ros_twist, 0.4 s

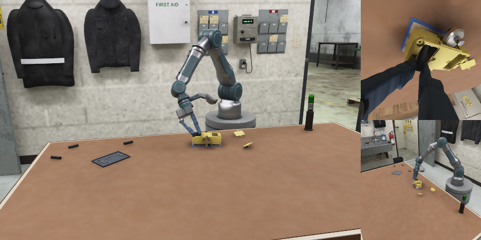R 587 -44 72, 27 51 -81, -45 81 36, 11. Base. Camera 1917 391 550, -89 -35 -28, -36 93 -2

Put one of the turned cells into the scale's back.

twist: {linear: {x: -0.004, y: -0.005, z: 0.002}, angular: {x: 0.00, y: 0.00, z: 0.00}}
gripper: {position: 0.007}
cmd_vel: {linear: {x: 0.000, y: 0.000}, angular: {z: 0.000}}
